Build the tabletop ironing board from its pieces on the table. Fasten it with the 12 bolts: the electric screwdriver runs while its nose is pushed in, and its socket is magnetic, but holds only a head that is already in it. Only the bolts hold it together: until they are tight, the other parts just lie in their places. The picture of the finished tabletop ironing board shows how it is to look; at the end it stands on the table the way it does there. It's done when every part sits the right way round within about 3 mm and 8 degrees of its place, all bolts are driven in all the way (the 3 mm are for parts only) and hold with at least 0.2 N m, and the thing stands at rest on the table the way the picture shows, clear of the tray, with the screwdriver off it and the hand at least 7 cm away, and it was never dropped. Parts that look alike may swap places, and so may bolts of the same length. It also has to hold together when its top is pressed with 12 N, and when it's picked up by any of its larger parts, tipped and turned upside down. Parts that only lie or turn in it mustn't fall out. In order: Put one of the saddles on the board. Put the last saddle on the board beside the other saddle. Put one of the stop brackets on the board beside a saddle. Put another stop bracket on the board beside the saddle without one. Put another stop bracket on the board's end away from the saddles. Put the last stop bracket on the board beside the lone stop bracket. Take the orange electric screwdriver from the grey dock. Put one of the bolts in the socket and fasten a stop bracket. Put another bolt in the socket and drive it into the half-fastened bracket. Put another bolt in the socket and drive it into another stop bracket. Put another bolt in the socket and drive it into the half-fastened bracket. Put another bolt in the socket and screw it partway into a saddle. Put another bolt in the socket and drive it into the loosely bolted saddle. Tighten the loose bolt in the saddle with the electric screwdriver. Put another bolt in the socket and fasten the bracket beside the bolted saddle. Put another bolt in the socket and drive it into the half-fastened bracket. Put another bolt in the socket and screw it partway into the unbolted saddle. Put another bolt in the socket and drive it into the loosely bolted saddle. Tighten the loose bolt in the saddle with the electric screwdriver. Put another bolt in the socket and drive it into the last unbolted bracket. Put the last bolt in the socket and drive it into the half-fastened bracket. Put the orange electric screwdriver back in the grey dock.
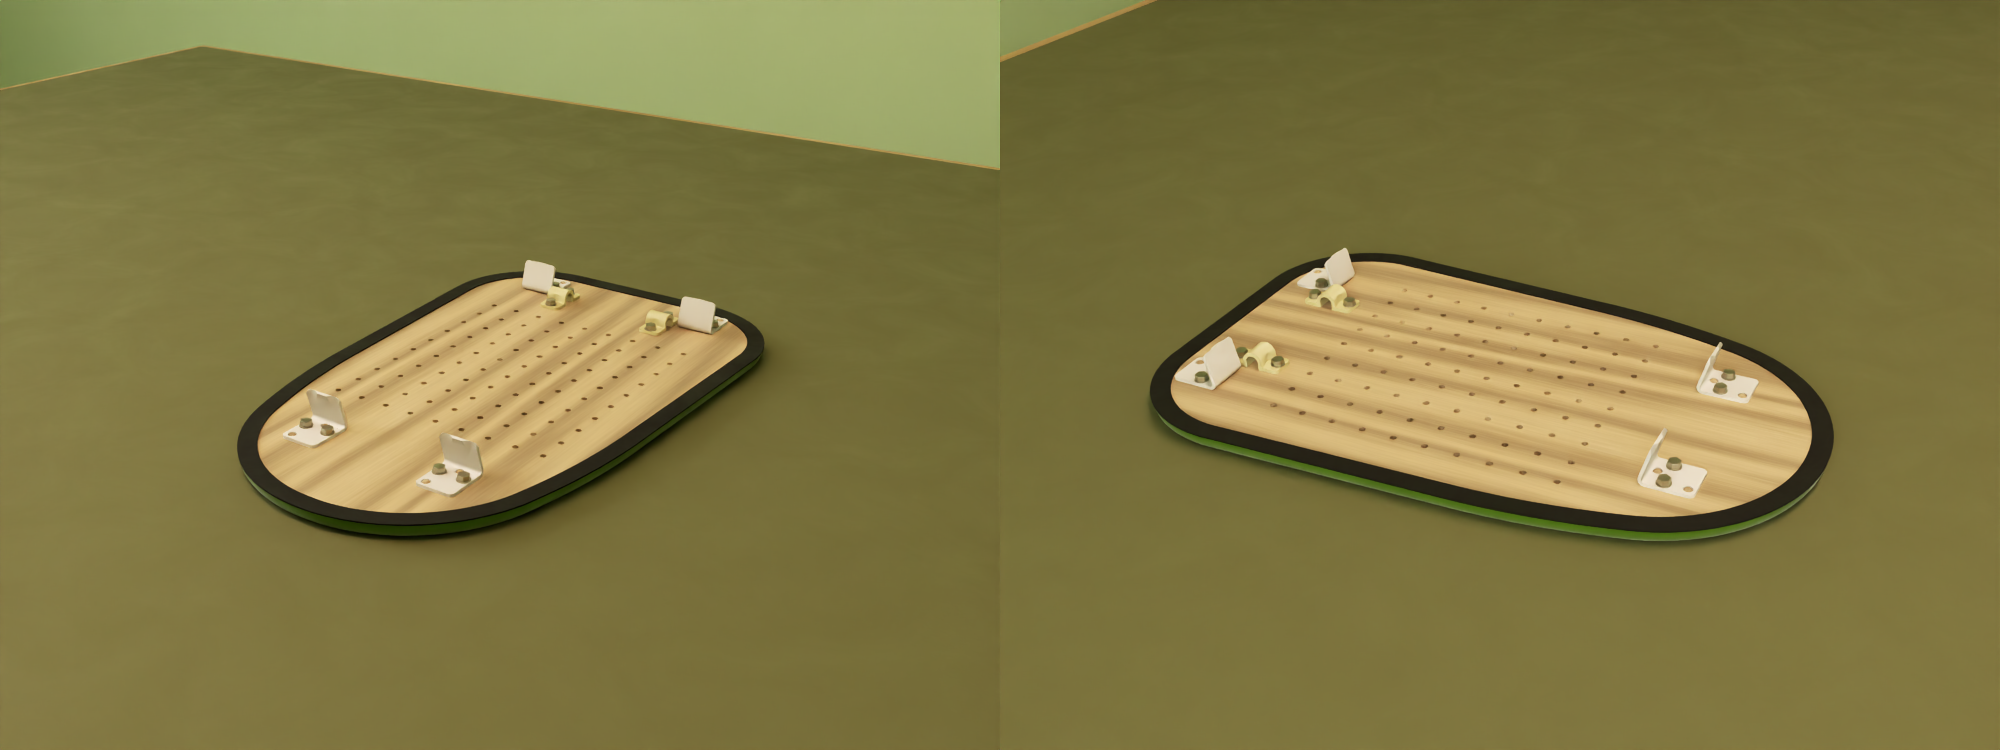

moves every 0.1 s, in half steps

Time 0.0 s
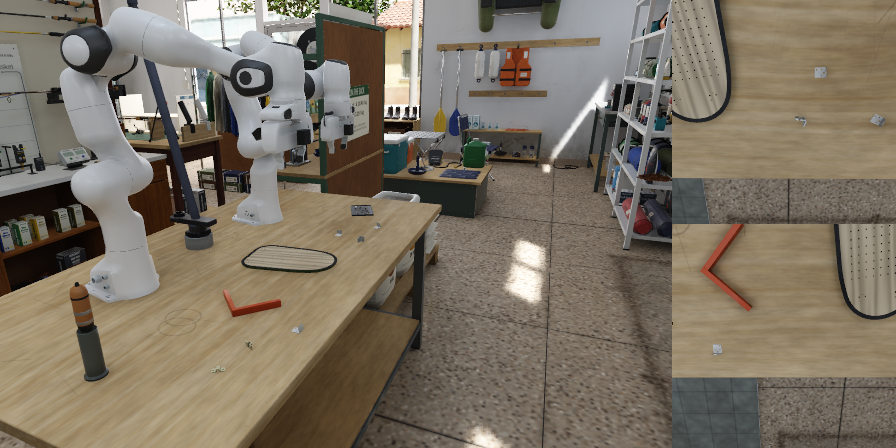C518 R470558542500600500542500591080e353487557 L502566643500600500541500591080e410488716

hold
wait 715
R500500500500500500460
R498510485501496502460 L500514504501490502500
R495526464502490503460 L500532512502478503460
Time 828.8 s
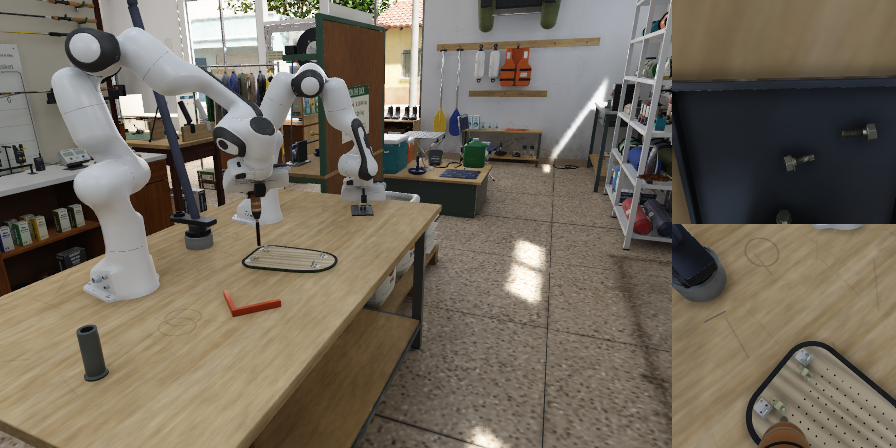C518 R434595602478582553592500538033e346487564 L529651745500600500400500502002e477508708

L500500500500500500509
L500500500500500500497
hold
L500502500500500500497
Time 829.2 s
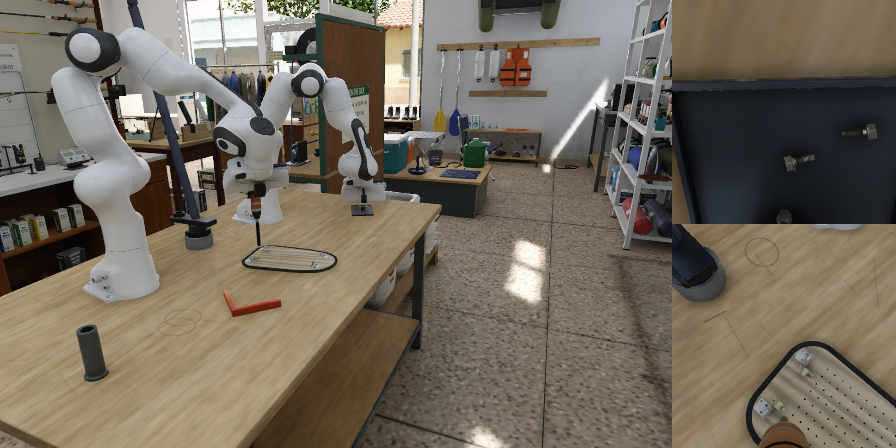C518 R434595602478582553592500538033e346487564 L529651745500600500400500502002e477508708

hold
hold
L500504500
hold
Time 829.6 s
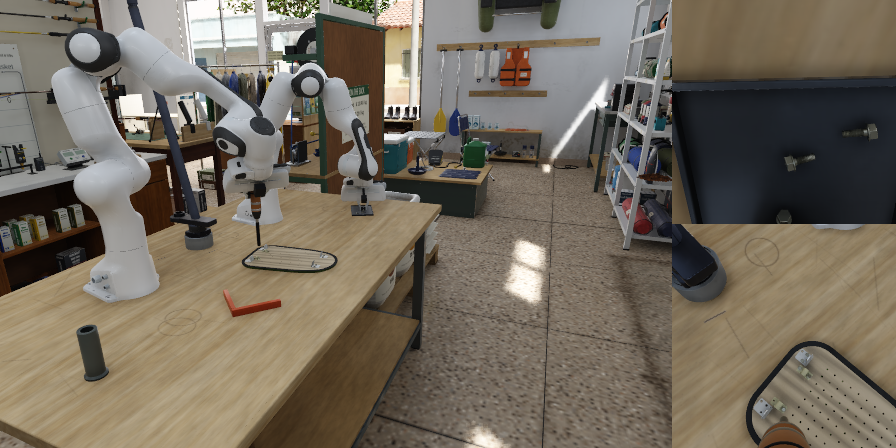C518 R434595602478582553592500538033e346487564 L529651745500600500400500502002e477508708

L500506500
hold
hold
hold
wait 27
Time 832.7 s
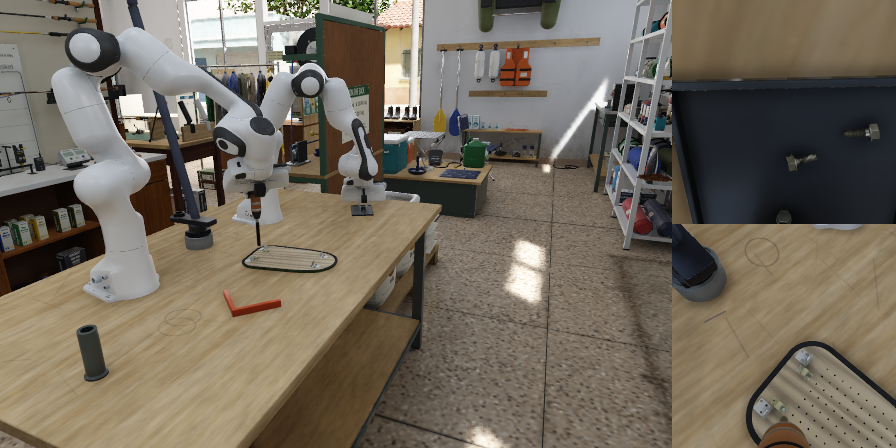C518 R434595602478582553592500538033e346487564 L529651745500600500400500502002e477508708

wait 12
R500496500 L499502498
R502480499 L499482498
R506460499 L499456494
R526444501 L494436473493504500500
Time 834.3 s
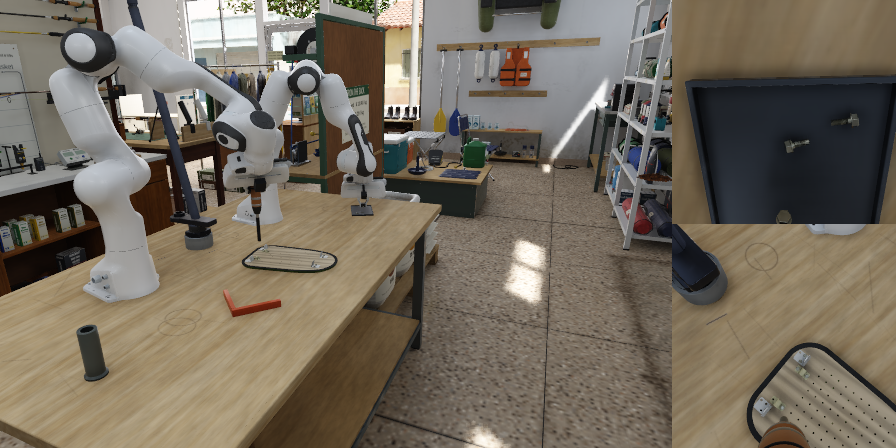C518 R435589602478582553592500538033e343487564 L529645743500600500400500502002e473505708

R550440506 L485436446484508500500
R569440508 L480446421475512501500
R580444511 L473460402470514504500
R586446513 L470466392466516506500
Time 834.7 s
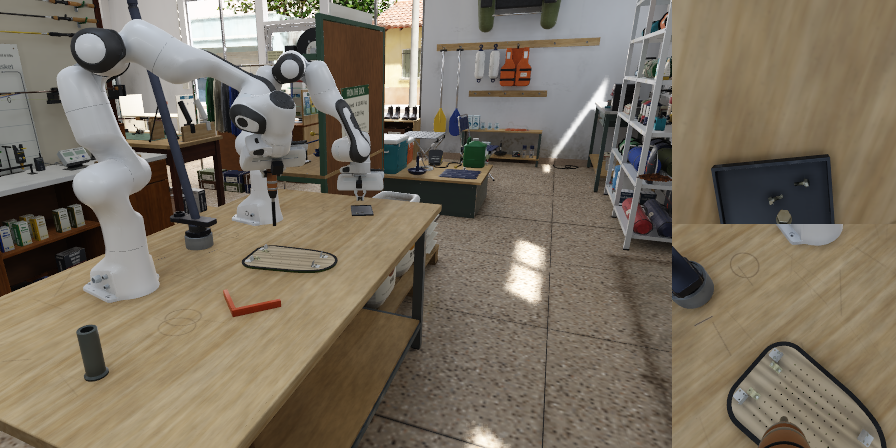C518 R450577604478582552592501539033e350487563 L524634726498598481401500511002e458495712

R584450514 L469468391465516507500
R583454512 L470466392465516507500
R580458511502500499500 L467468392466516508500
R571464510 L468470393464516509500
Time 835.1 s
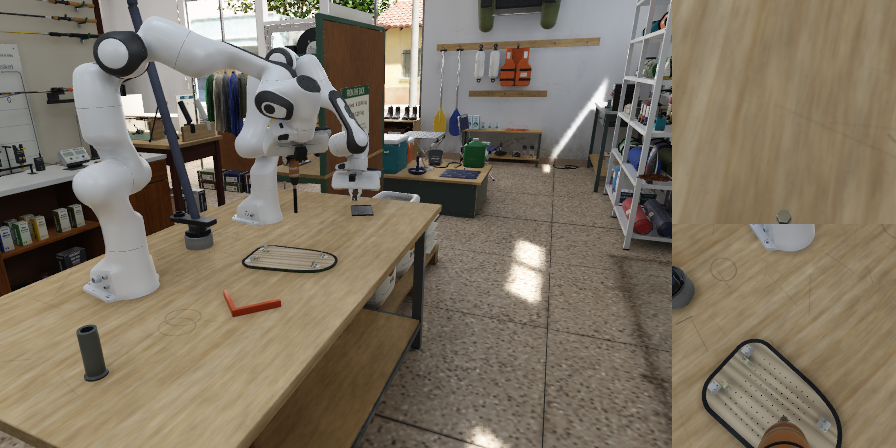C518 R467567607477582552592501539033e365489560 L517627703490590458403500523002e449491715

R558472508 L467472394464516509500
R542480505 L466472393462518510500
R530486504 L467472392463518512500
R515492503 L466474393464518514500
